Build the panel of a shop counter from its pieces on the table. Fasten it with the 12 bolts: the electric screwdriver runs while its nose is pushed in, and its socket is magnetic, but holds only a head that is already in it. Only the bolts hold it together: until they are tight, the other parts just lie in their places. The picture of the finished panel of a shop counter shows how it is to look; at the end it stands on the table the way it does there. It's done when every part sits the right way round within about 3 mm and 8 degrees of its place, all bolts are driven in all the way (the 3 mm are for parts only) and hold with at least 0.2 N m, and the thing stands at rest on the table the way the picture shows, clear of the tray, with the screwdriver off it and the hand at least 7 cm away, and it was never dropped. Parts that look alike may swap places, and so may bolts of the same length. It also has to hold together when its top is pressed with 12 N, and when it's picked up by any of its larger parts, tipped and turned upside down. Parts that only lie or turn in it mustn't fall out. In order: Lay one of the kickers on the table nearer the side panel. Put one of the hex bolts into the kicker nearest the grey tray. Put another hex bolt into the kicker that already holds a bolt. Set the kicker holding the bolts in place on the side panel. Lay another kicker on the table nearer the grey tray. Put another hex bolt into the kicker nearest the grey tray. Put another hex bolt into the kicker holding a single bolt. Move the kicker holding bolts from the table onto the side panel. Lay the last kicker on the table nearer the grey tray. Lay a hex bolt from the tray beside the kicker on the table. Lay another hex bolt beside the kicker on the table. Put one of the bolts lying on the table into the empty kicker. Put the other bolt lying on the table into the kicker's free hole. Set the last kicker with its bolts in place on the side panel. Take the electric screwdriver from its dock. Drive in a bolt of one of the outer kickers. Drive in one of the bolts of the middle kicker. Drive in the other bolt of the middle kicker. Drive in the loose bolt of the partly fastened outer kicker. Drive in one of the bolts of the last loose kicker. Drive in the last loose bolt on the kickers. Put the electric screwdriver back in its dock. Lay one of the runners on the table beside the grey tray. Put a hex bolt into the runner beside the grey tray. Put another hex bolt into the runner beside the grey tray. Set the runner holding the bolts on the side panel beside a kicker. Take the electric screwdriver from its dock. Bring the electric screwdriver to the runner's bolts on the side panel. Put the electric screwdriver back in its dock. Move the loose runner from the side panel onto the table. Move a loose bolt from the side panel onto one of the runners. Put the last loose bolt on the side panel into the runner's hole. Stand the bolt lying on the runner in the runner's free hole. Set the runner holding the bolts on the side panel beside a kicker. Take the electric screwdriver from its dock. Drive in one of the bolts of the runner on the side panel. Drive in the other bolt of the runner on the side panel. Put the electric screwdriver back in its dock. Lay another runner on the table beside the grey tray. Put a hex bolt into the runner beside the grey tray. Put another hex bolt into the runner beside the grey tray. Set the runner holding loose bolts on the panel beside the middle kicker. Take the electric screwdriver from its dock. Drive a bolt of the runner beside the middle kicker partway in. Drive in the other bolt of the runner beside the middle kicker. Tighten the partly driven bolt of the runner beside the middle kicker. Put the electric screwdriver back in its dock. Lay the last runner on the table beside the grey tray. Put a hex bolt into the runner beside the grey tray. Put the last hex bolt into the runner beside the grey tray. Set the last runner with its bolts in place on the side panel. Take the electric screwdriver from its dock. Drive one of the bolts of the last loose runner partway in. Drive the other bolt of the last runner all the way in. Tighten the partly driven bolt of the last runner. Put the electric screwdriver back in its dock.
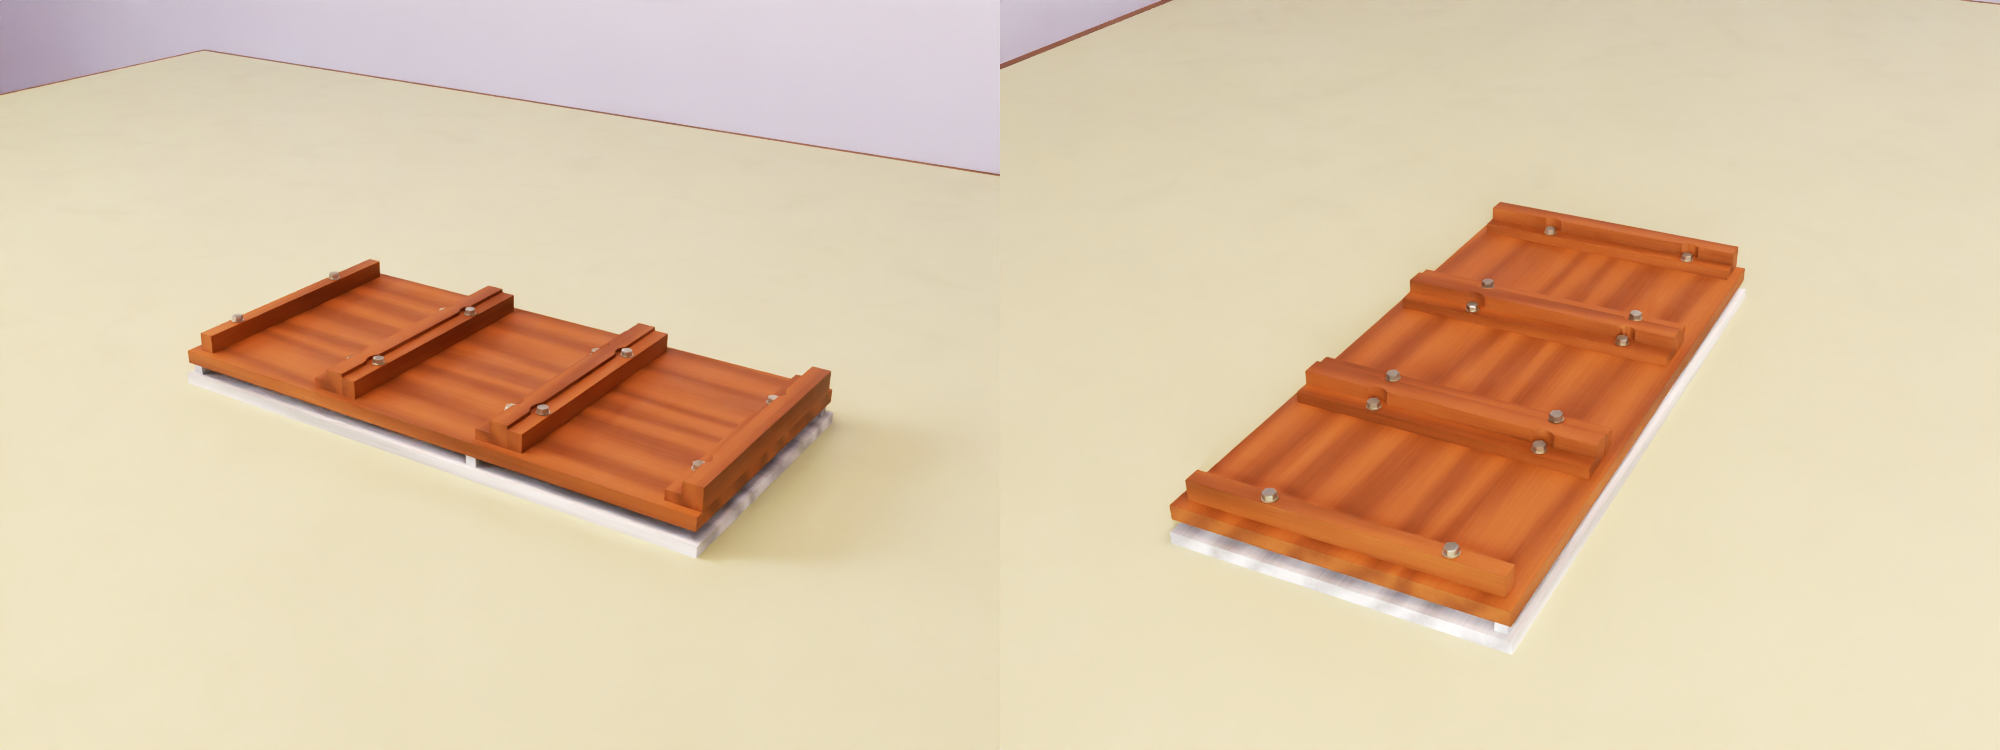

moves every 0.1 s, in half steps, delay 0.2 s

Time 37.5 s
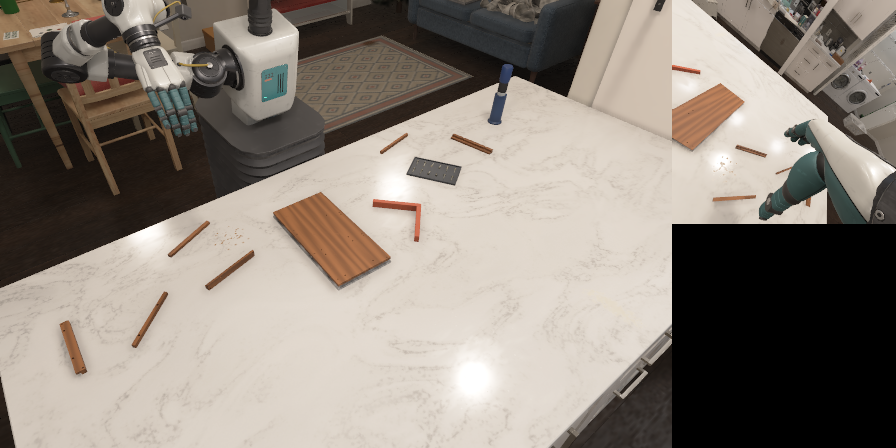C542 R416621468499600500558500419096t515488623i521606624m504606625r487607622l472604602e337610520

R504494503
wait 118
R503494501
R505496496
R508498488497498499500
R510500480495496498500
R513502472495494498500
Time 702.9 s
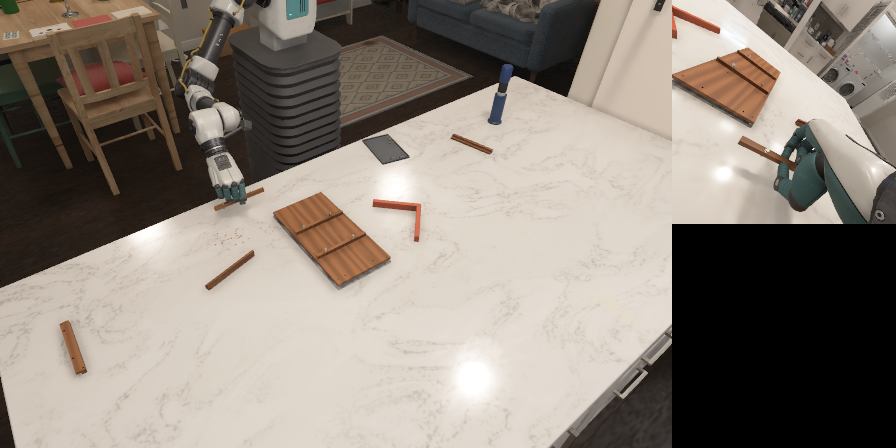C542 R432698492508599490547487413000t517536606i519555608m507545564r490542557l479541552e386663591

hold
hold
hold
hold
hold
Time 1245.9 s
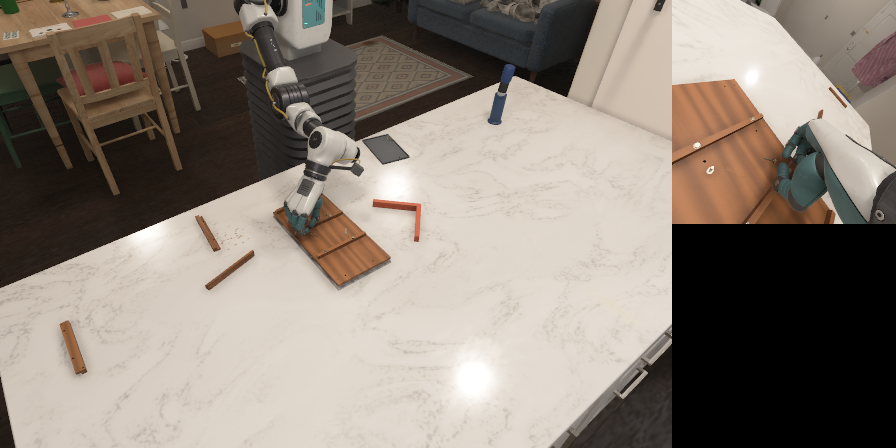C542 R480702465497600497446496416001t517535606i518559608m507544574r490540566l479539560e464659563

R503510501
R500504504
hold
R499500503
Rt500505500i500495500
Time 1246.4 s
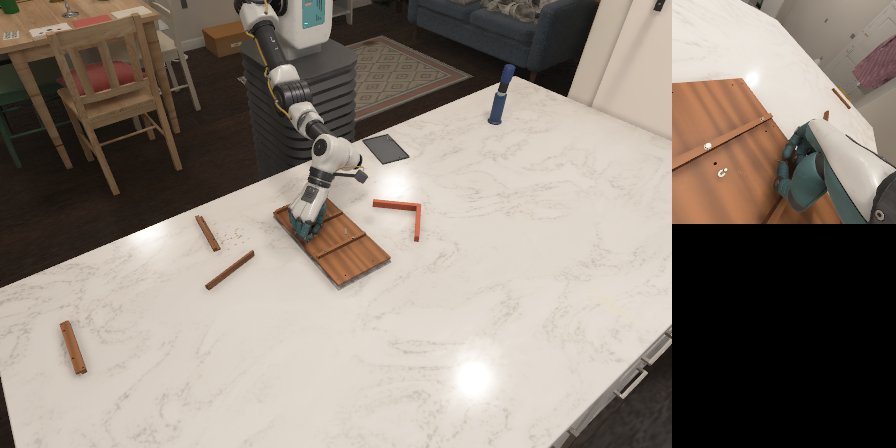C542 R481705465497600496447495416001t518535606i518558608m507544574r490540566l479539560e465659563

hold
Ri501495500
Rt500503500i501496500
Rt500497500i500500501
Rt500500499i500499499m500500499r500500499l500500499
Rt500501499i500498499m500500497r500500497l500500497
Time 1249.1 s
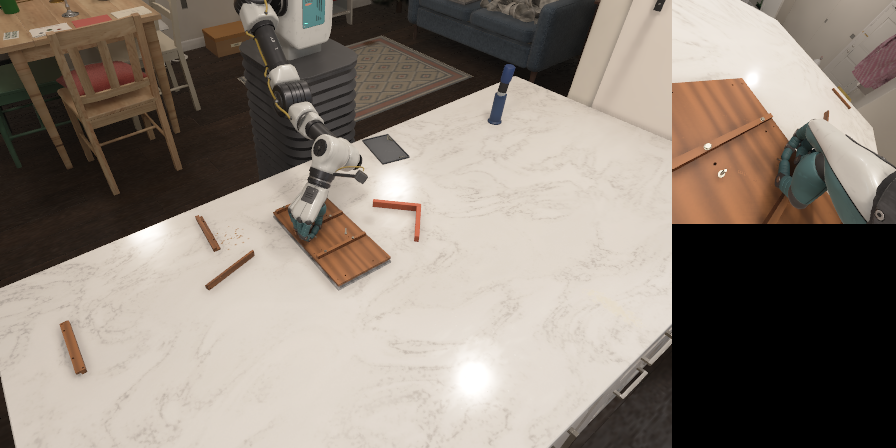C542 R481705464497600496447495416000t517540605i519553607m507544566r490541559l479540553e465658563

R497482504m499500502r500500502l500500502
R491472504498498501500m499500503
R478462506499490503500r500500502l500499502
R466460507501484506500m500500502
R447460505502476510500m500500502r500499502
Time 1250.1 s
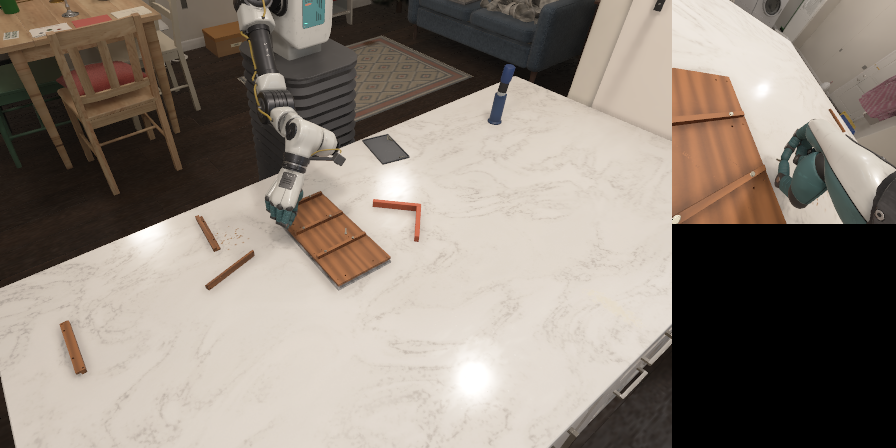C542 R464694465487599495473492404000t517539606i519553608m506543571r490540563l479540557e448667565

R422500499504464518500m500500501r500500501
R420500500504462518500
R420502500504464518500
R424504502504464518500
R424508502504464518500
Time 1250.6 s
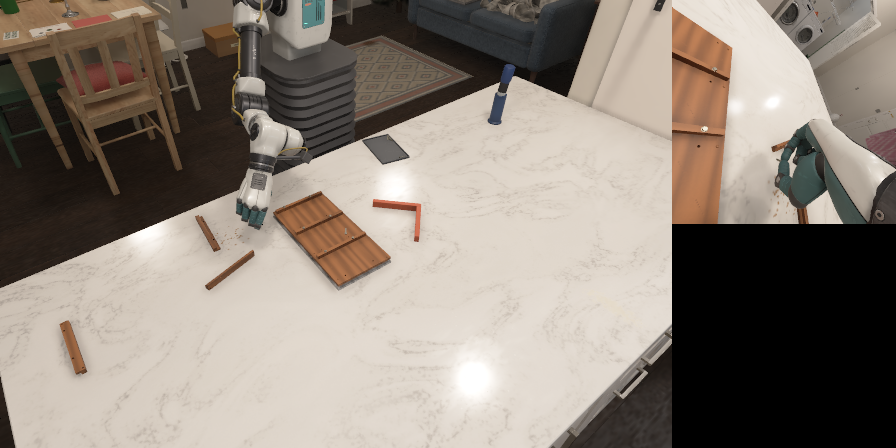C542 R444695464473596492506494400000t517539606i519553608m506543572r490540564l479539558e428669566

R420510504504464518500
R420510504504464518500
R424506507504466518500
R434504504503468516500
R444504502502472514500
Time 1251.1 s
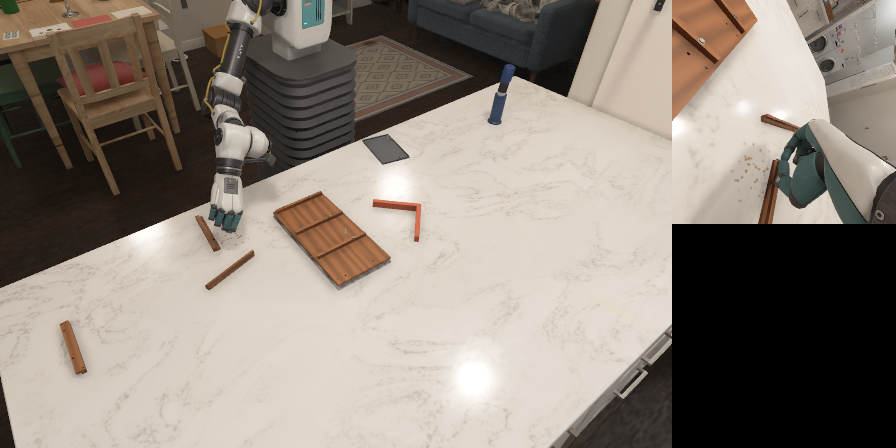C542 R424698464461591486536501407000t517539606i519553608m506543572r490540564l479539558e407665568

R460502503502480510500
R473500504502488508500
R486496504
hold
hold
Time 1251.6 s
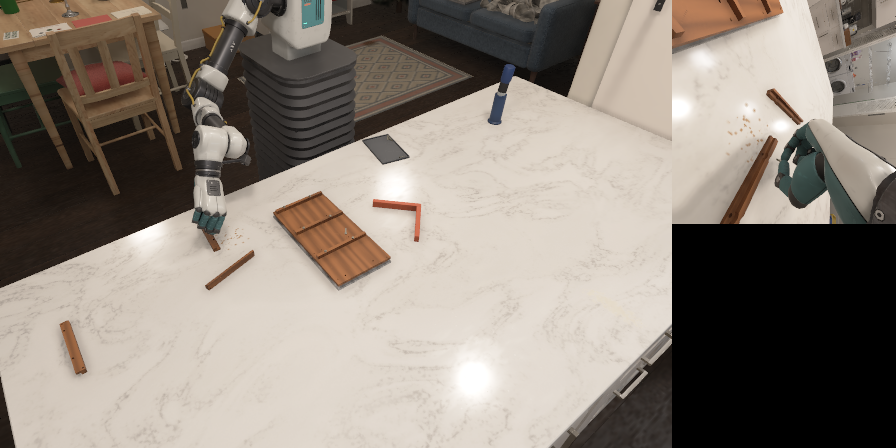C542 R414699464456588481550506414000t517539606i519553608m506543572r490540564l479539558e398661569

R499496503
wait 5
R501496502500498500500
hold
hold
hold
hold
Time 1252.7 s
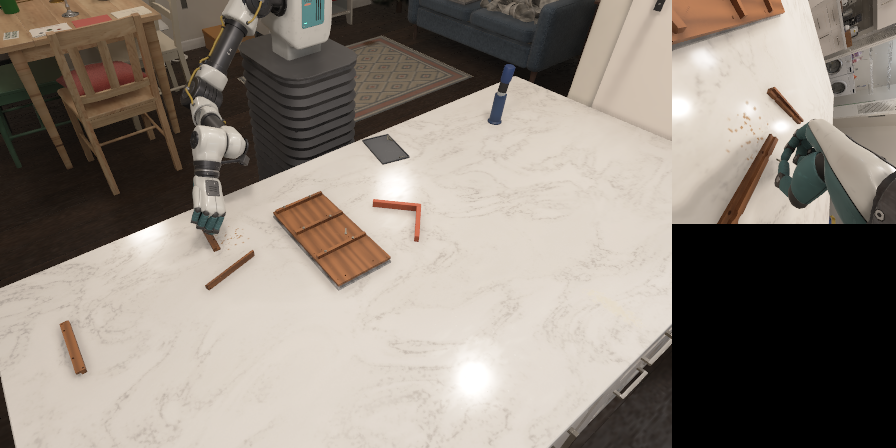C542 R414699464456588481551506414000t517539606i519553608m506543572r490540564l479539558e397661569

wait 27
R502498504497500504500
R503500505495500509500
R507504506491498518500
R509506505487498524500
R509512505483498530500
R508512503480498533500
R510514502478496534500
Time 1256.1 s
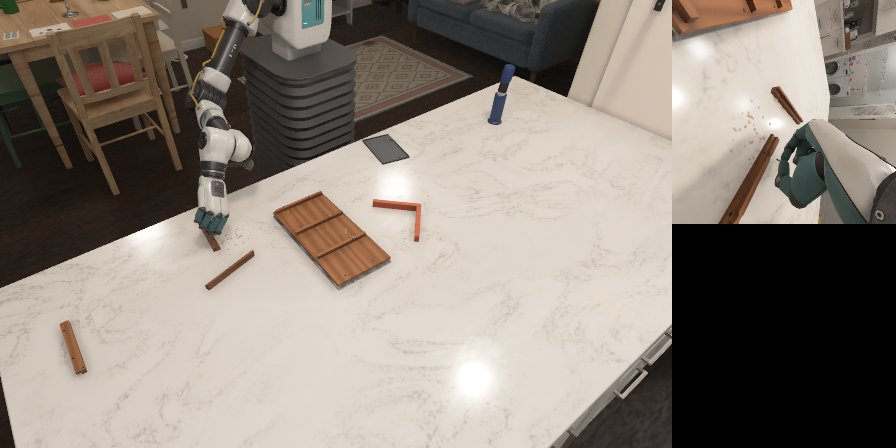C542 R415700464446580474551506414000t517539606i519553608m506543572r490540564l479539558e402666572

R510512502478496534500
R508510503482496533500
R506508504484498527500
R505506502487498519500
R504504503491498513500
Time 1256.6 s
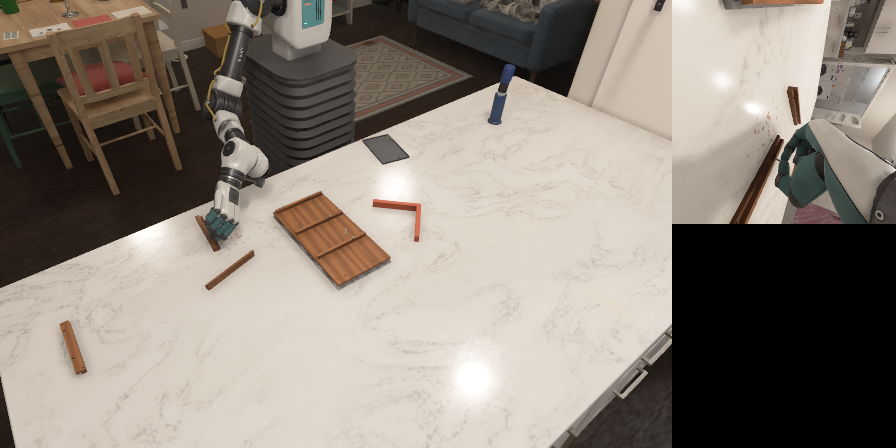C542 R416703464428557461551507414000t517539606i519553608m506543572r490540564l479539558e411674577

hold
R501496502499500503500
hold
R501496502
hold
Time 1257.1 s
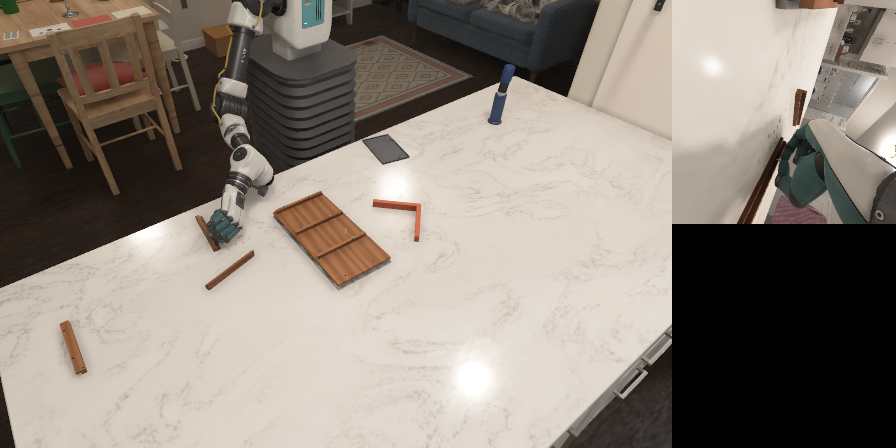C542 R416704464424549458551506414000t517540606i519553608m506543572r490540564l479539558e413675578

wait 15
R499496503
R499498503
R499500503
R501500502
R502500504
hold
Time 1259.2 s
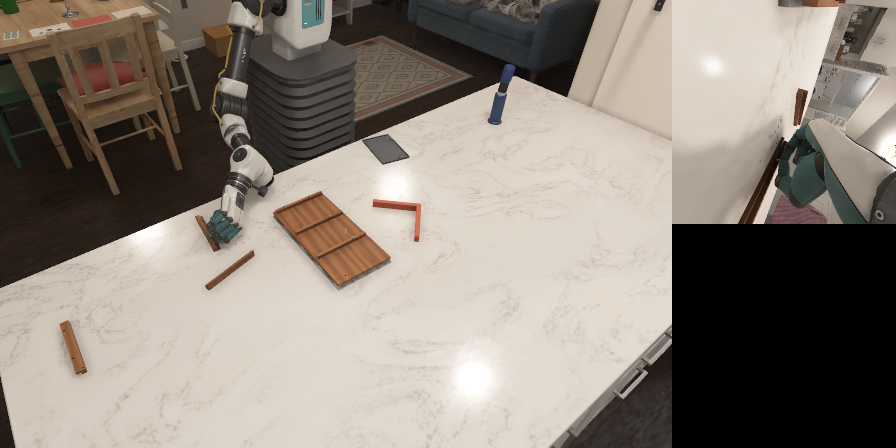C542 R416705463424549458551506414000t517540606i519553608m506543572r490540564l479539558e413675578

R497498504
R496496500
R495496498
hold
R501496502
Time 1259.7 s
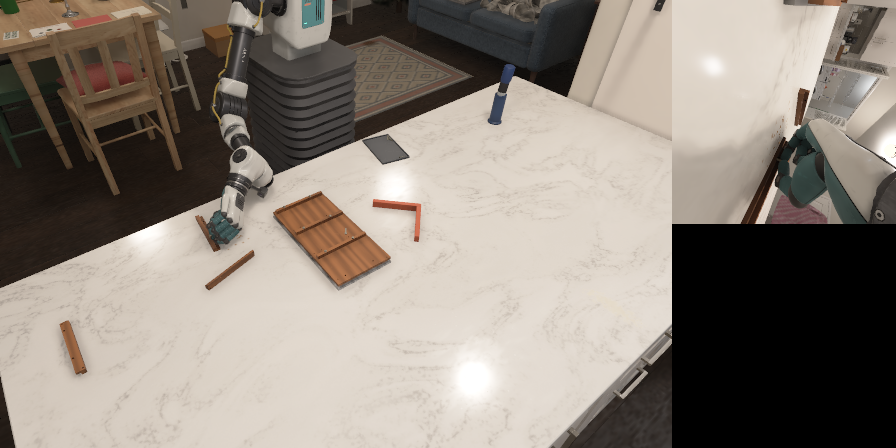C542 R416705463424549458551506414000t517539606i519553608m506543572r490540564l479539558e413675578

R503496505
R503496507
R501498506
hold
hold
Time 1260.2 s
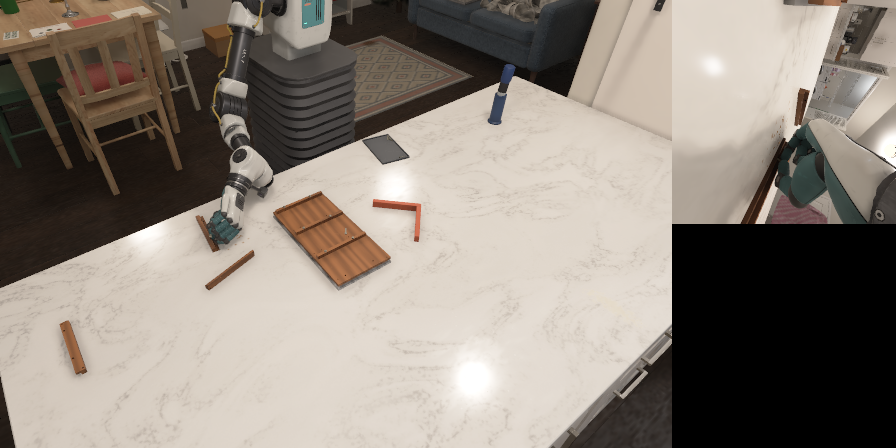C542 R416705464424549458551506414000t517539606i519553608m506543572r490540564l479539558e413675579

hold
hold
R501496502
hold
hold
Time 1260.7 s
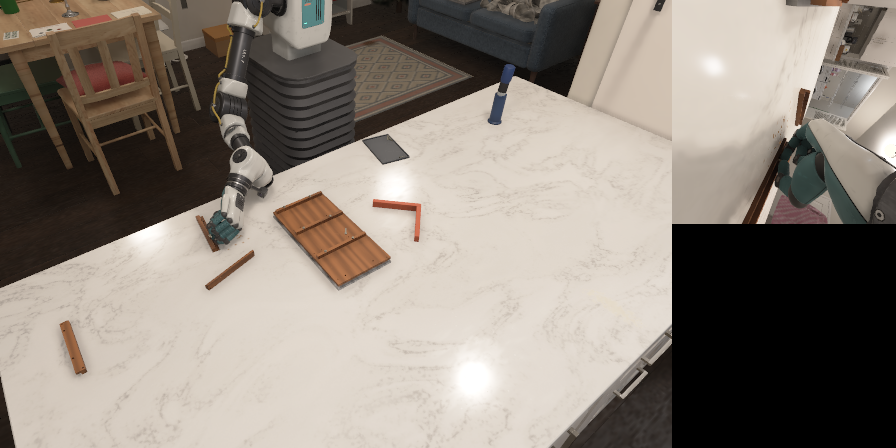C542 R416705464424549458551506414000t517539606i519553608m506543572r490540564l479539558e413675579

hold
hold
hold
hold
hold
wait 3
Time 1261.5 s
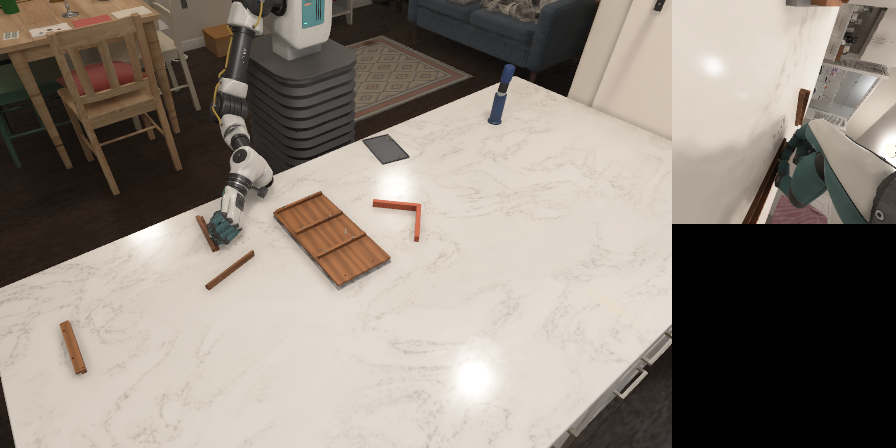C542 R416705464424549458551506414000t517539606i519553608m506543572r490540564l479539558e413675579

hold
hold
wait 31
Rt500498500i500503500m500500501r500500501l500500501
Rt500496500i499505500m500500502r500500502
Rt500496500i499506500l500500501
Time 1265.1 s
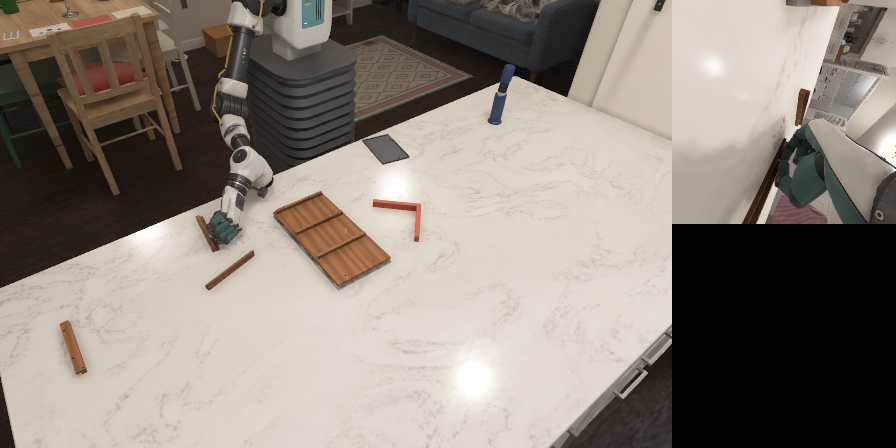C542 R416705464424549458551506414000t517539606i519553608m506543572r490540564l479539558e413675579

Rt500497500l500500501
hold
R502494504
R503492505m500500501
R503486507
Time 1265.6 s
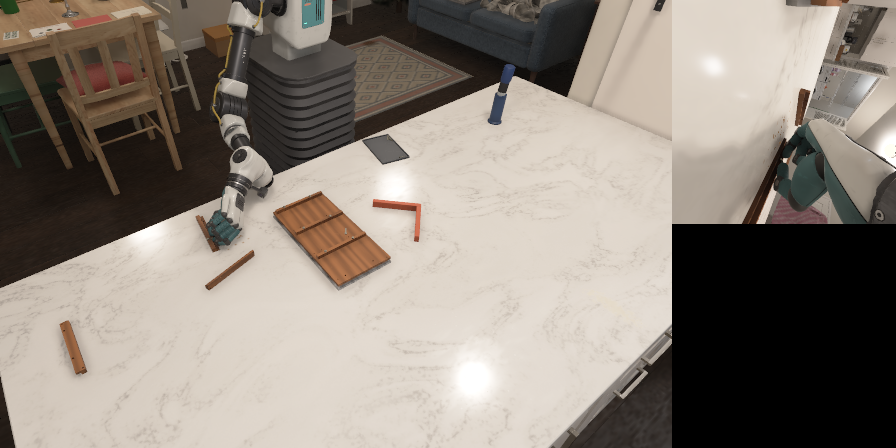C542 R416705464424549458551506414001t517535606i518559608m506543574r490540566l479539559e413675579

R505480506
R512472508501498497500t500505500i500495500
R520466510503496496500
R529464515509490496500i501495500
R542470518515484493500i501495499
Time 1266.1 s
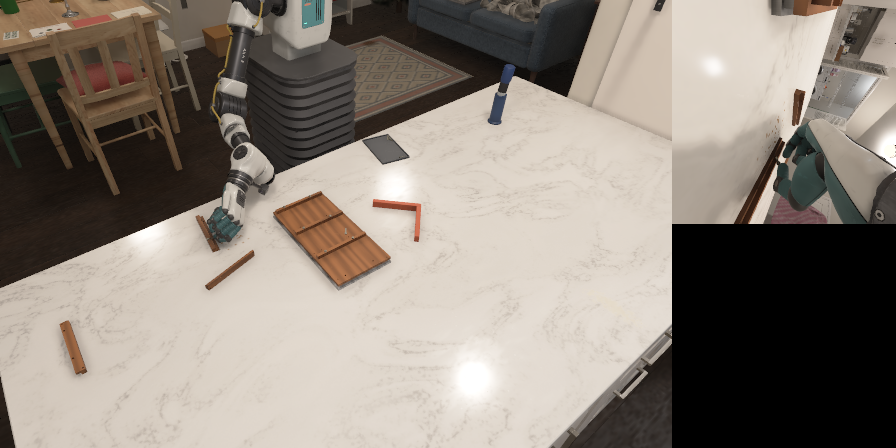C542 R418702465425550458552506415000t517537606i518557608m506543574r490540566l479539559e412675579

R553478519520478491500t500502500
R561484522523474487500t500503500
R564486523525472486500t500500499i500499500
R562488524526472486500t500502499i500497499m500500498r500500498l500500499
R562488524527472487500m500500497r500500497l500500497
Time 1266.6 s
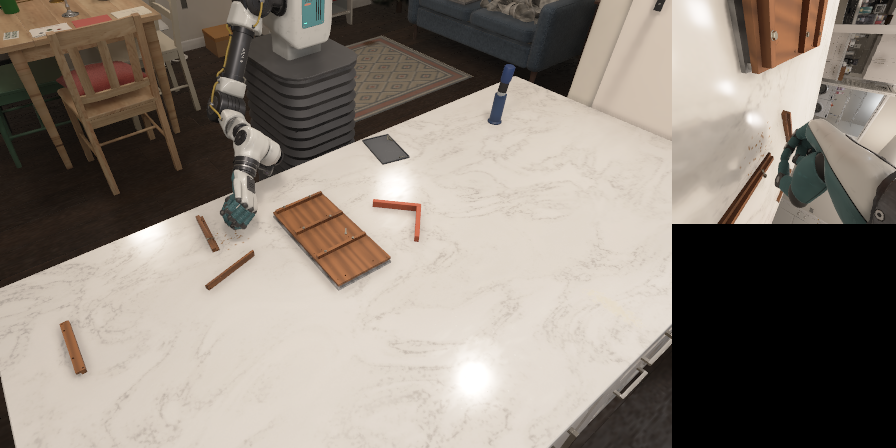C542 R430697469436562454566514426000t517540607i519552608m506543574r490540566l479539559e411674578

R564488523527472487500t501502499m500500497r500500497
R566488524526472486500m500500497r500500497l500500498
R569488525526472486500t501502499m500500497r500501498l500501498
R567488526526472486500r500501498
R566488522526470486500m500501498
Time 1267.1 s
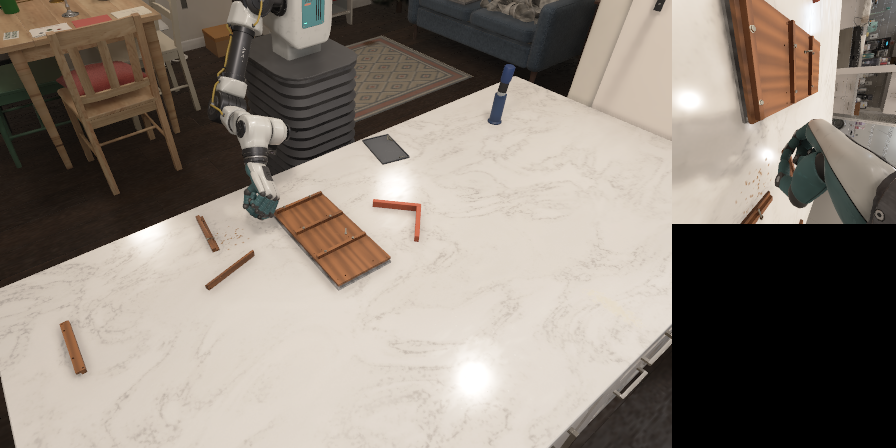C542 R446696475454578457583520448000t518540606i519551608m507543570r490540562l479540556e414672574

R564488519526470486500
R563490517526472486500
R564490519526472486500
R562488520527472487500
R562488520527472487500
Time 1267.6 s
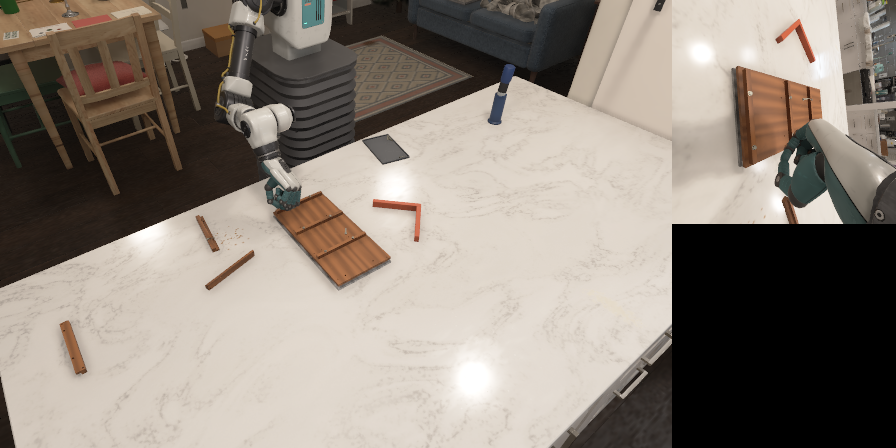C542 R463695480473591467595519475000t518540606i519551608m507544568r490541561l478540555e422669567

R563488521526472486500
R561490522526472486500
R561492522526472486500
R558494520525472488500
R554492517522476490500
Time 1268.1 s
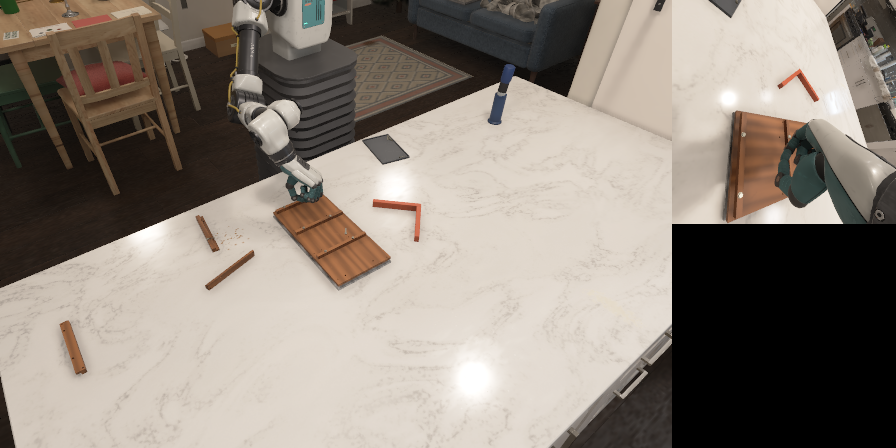C542 R479694485490598484599510502000t518540606i519551608m507544568r490541561l478540555e435663559

R543490513517482490500
R531492510512488492500
R517494508507492497500
hold
hold
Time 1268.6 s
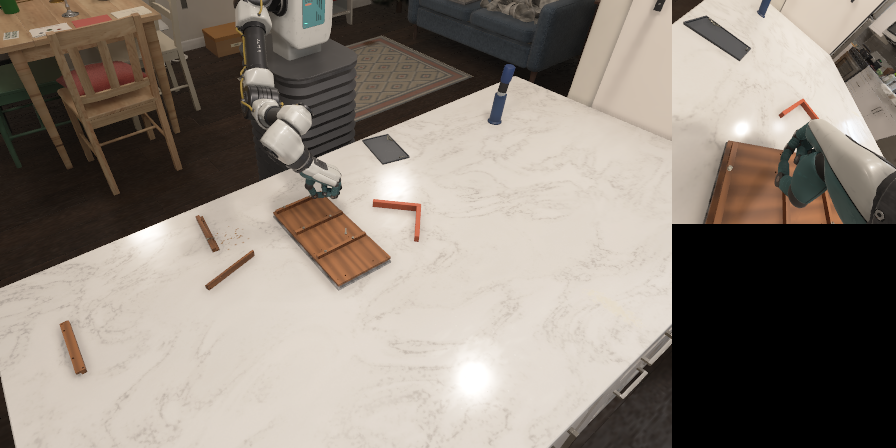C542 R490693489499600499598501520000t518540606i519551608m507544568r490541561l478540555e444657555

hold
hold
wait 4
B504499500
B513496500
B524493500
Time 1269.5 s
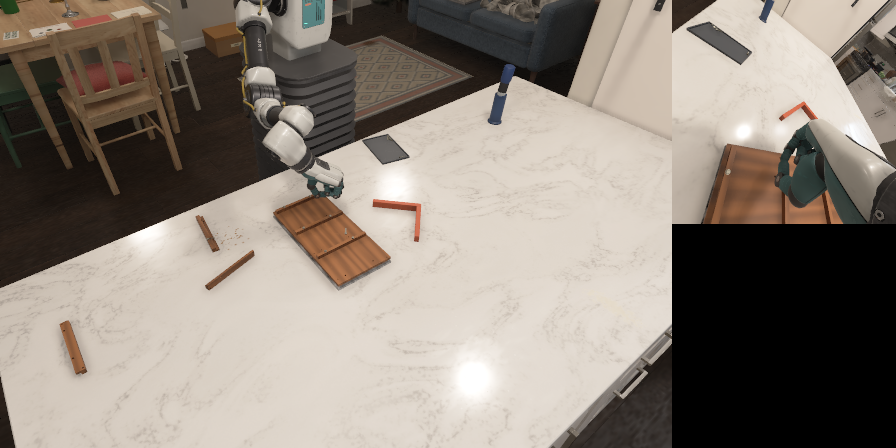C542 R491692488499600499598501521000t518540606i519551608m507544568r490541561l478540555e445657554

B533490499
B538488499
B540488500
B538489500
B533490499
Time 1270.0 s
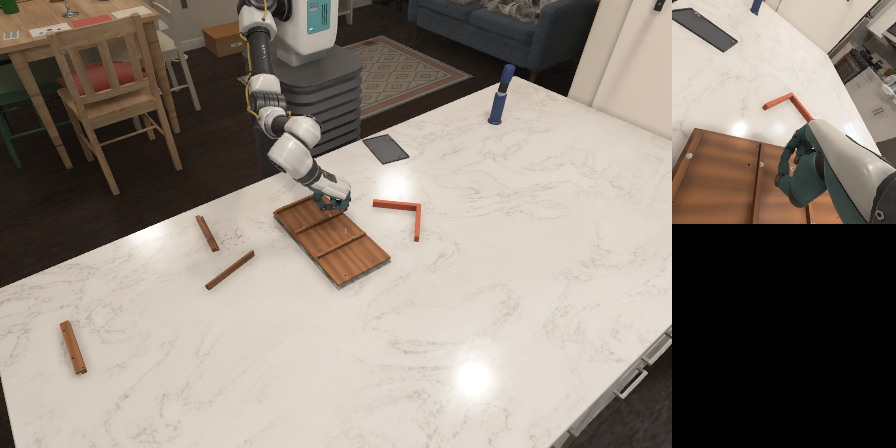C542 R497693472499600500598501520000t518540606i519551608m507544568r490541561l478540555e451656538

B525492499
B515495500
hold
hold
hold
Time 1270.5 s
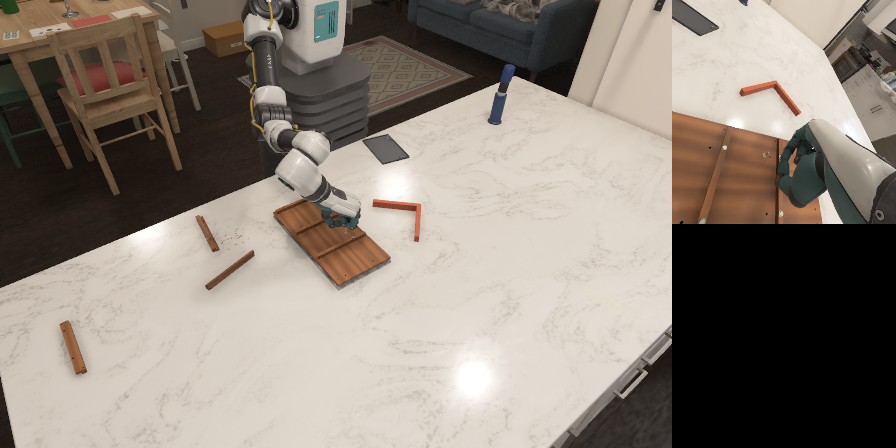C542 R501693461499600500598501520000t518540606i519551608m507544568r490541561l478540555e454657527

hold
hold
hold
hold
hold
